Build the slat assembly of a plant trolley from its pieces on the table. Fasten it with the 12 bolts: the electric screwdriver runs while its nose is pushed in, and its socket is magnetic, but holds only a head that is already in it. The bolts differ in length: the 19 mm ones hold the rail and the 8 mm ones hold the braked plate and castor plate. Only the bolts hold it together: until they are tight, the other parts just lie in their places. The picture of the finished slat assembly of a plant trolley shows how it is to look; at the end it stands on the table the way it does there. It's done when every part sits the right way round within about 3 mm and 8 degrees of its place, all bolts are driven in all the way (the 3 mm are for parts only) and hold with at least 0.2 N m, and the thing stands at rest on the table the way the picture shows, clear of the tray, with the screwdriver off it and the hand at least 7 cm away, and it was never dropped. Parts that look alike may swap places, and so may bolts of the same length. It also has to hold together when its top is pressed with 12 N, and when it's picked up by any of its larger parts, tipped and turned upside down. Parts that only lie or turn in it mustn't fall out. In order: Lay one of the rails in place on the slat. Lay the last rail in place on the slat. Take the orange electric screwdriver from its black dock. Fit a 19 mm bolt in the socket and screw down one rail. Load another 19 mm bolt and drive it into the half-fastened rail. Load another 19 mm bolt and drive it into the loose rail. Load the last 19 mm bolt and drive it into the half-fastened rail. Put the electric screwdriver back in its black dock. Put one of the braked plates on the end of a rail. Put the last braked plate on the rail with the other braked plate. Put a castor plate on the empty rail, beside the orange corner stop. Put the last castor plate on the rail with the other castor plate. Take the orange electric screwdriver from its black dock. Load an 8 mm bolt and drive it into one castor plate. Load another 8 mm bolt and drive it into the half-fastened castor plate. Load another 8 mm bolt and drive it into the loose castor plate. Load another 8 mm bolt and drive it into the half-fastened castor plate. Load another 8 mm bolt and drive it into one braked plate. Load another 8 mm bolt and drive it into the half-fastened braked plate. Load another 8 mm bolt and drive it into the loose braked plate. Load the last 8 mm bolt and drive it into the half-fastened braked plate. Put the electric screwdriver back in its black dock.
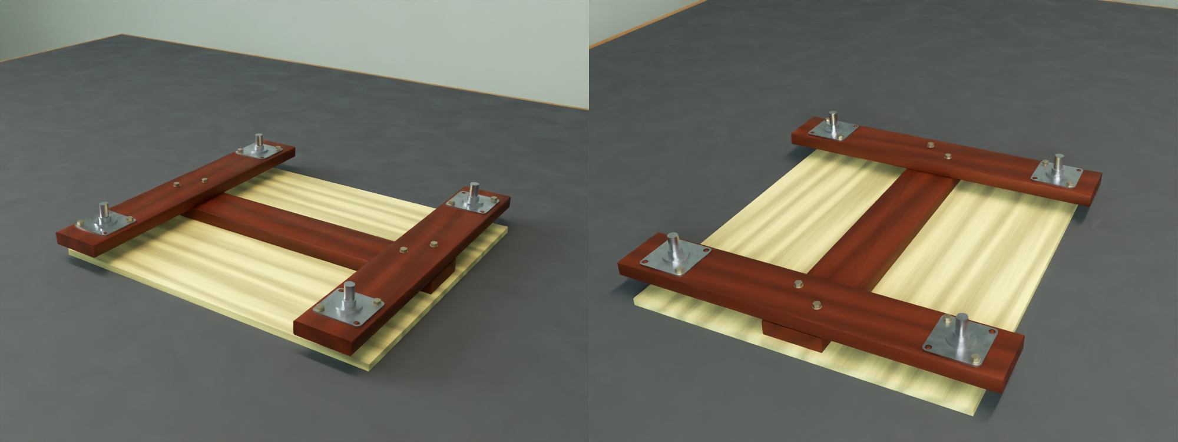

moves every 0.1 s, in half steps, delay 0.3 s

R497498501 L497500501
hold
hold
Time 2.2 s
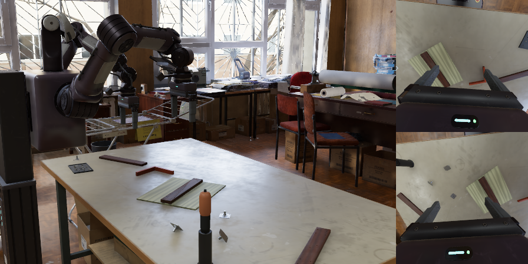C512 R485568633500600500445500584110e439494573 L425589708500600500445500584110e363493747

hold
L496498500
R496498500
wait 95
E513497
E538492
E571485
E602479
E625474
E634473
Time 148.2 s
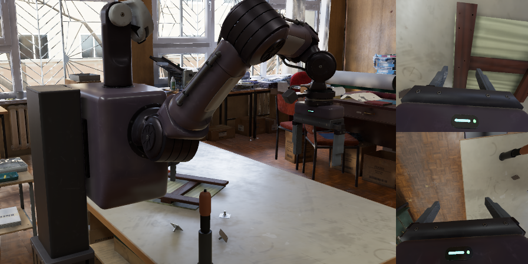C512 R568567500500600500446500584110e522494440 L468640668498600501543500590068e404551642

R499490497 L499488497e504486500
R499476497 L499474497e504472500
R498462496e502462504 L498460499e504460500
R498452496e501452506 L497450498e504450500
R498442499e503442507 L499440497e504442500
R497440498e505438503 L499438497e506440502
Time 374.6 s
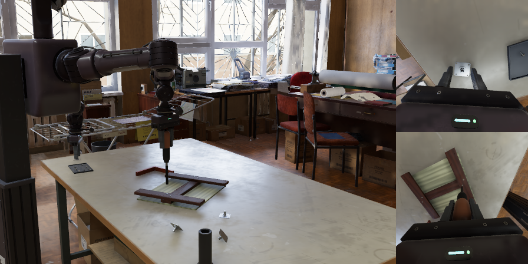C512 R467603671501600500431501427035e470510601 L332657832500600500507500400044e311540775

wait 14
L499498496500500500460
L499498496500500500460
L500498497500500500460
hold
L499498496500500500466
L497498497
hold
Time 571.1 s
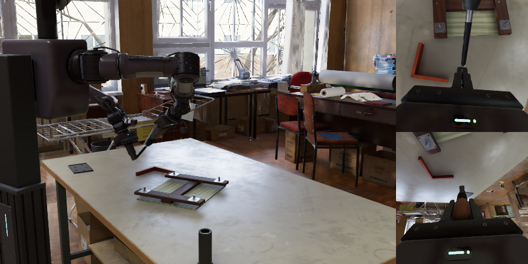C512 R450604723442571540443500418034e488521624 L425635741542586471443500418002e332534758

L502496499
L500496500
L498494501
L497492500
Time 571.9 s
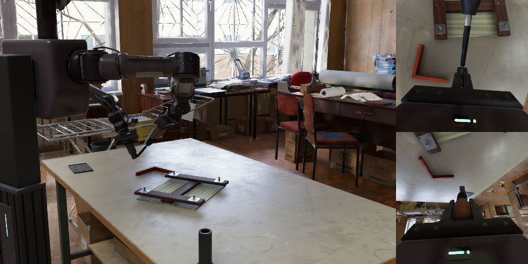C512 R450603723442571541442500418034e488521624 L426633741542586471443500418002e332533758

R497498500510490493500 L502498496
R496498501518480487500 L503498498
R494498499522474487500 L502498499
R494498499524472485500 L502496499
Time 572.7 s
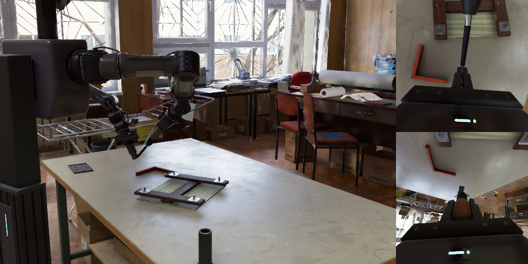C512 R451603723443571541462521410034e488520624 L426634741542586471443500418002e332533758

R493498500524472485500
R493498500522472487500 L502494496
R493498500522472487500e497488517
R493498500524472485500
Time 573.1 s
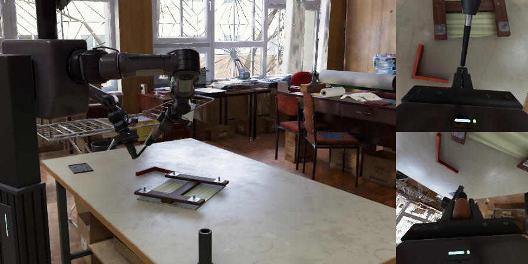C512 R451603723442571541485540410034e488518624 L426633740542586471443500418002e332533758

R493498500524472485500
R493498500524472485500
R494498499524472485500
R494498499522472487500
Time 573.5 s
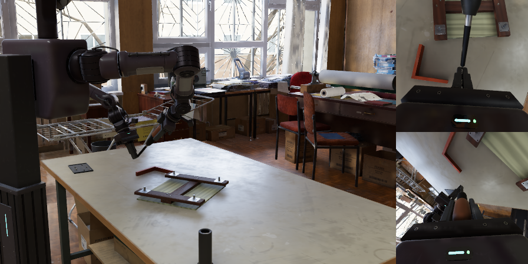C512 R451603723442571541509555417034e487516625 L426633740542586471443500418002e332533758

R494498499522472487500e499508508
R493498500523472484500
R494498499524472485500
R494498499521474488500
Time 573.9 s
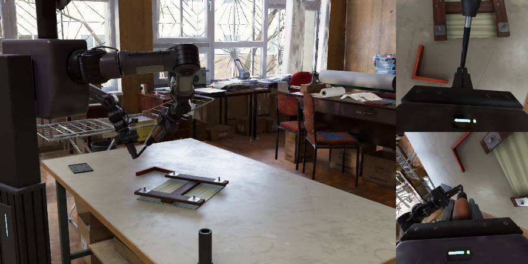C512 R451603723442571541532566432034e487515626 L426633740542586471443500418001e332533758

R494498499506492498500
R494498502490510507500
L499498498
R494498499501498502500 L497498500
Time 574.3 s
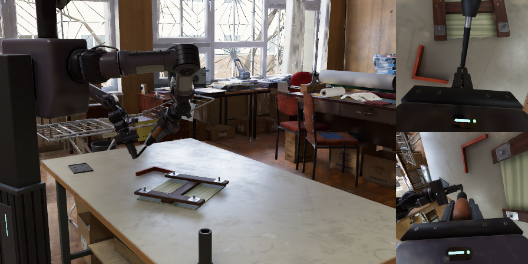C512 R451603723442571541550570449034e487514626 L426633740542586471443500418002e332533758

R494498499504496499500
hold
hold
hold
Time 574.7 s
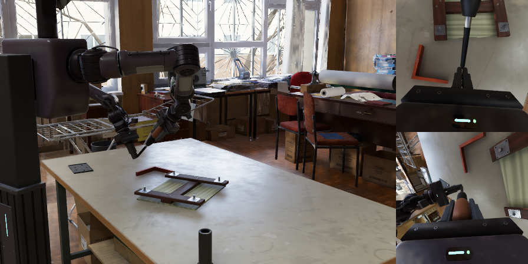C512 R450603723442571540547569445034e487515626 L426633740542586471443500418002e332533758

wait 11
L499500498500500500515
L499500498500500500513
L499498498
hold
hold
hold
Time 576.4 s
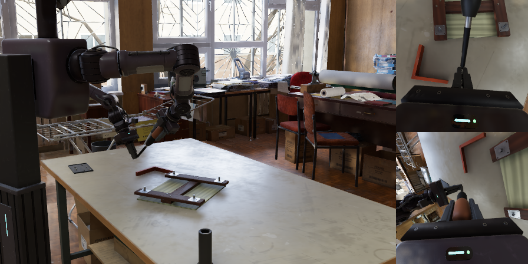C512 R450603723443571540547569445034e487515626 L426633740542586471443500418002e332533758

hold
hold
hold
hold
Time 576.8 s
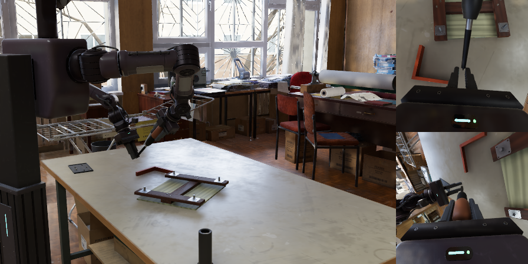C512 R450603723442571540547570446034e487515627 L426633740542586471443500418015e332533758

hold
hold
hold
hold
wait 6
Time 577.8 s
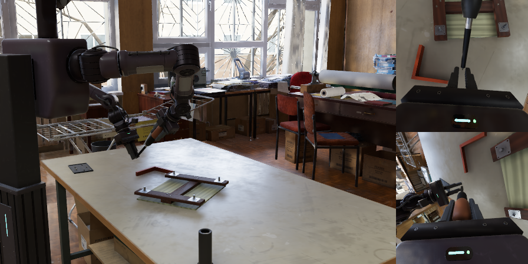C512 R450603723442571540547569445034e487515627 L426633740542586471443500418015e332533758

hold
hold
hold
hold
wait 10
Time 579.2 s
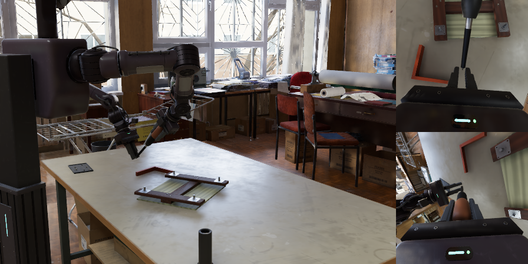C512 R450603723442571540547569445034e487515627 L426633740542586471443500418015e332533758

hold
hold
hold
hold
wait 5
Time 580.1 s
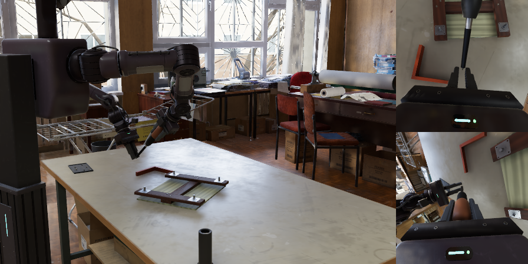C512 R450603723442571540547569445034e487515627 L426633740542586471443500418015e332533758

hold
hold
hold
hold
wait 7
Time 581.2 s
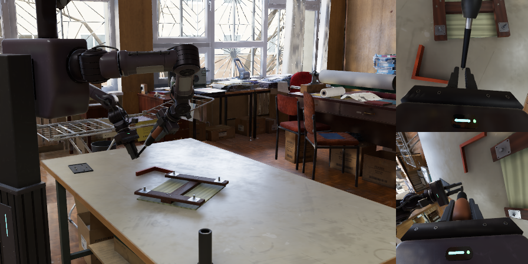C512 R450603723442571540547569445034e487515627 L426633740542586471443500418015e332533758

hold
R500498500497504500500 L496498501
R504498502489510498500 L490496503
R512496506476522497500 L478496511498494501500
R520496511462538495500 L466496517496486505494
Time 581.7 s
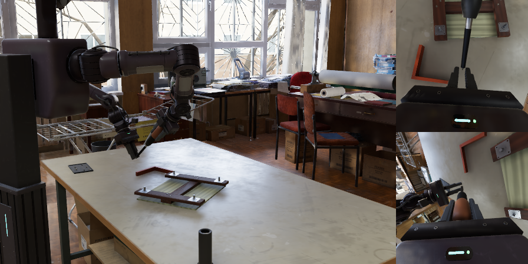C512 R450603723442571540547569445034e487515627 L426633740542586471443500418015e332533758

R528496515454550494500 L452502522489472513500
R533496518450558492500 L441508527485456520500
R536494519449564487500 L435514529481442526500
R536494519452568485500e472476581 L434516528478430531500
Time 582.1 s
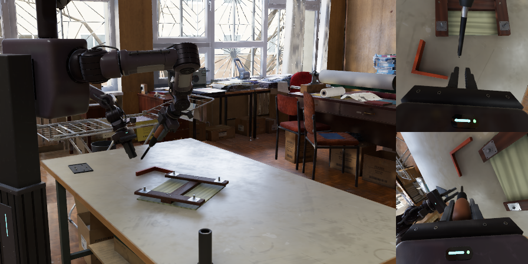C512 R453604725451579536537556426034e487513630 L422633743542586472447498415015e328532758

R537492518457570481500 L433516526478426531500
R536492513462572478500 L433514526479424529500
R531498510469566478500 L433516526482422530500
R527506507476556480500 L433514526484422529500
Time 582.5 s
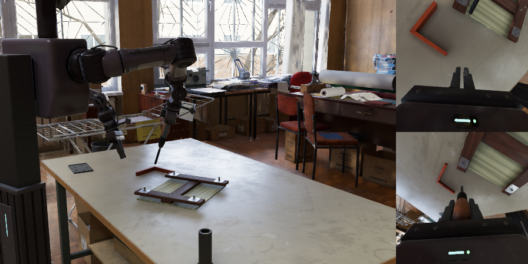C512 R461603729470593523503525403034e483508644 L410635748537589475482481404007e319534759

R519514506482540486500 L435514526485422528500
R511522502491522491500 L436514528487420526500
R506522498497510495500 L435514526489420525500
R502516496 L434514525490420524500
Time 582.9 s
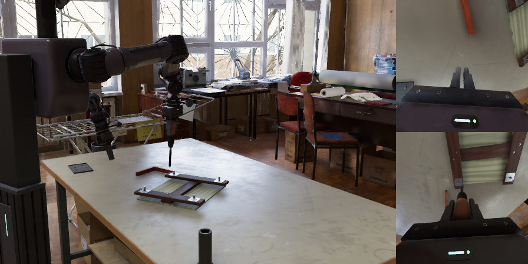C512 R469603732495600504451502413034e475507659 L393639755528594481551469420007e310536757

R500508497 L434514525493418522500e477502495
Re493502507 L433514526495418521500
L435514526496418518500
L436514528497418517500
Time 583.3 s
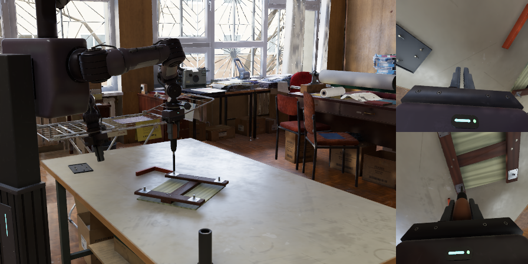C512 R471608733500600500442500419034e473510664 L379643762519597487593478469007e302538755

L439514528498416518500
L437514525500416517500
L442516522502422513500e488502494
L448520517504430512500
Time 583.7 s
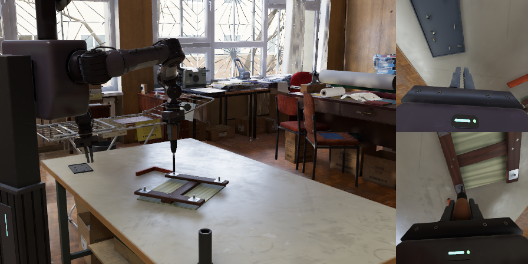C512 R471609733500600500442500418034e472510664 L364646768512599493594491532007e295539753

L459524515504446509500
L474526509503466505500
L485522503502482503500
L494514499
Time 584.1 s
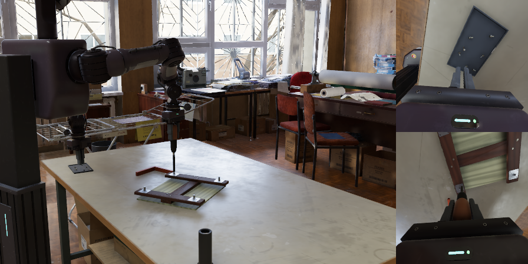C512 R471609733500600500442500418034e472510664 L353650774504600498564499576007e292540751

L499506498
hold
hold
hold
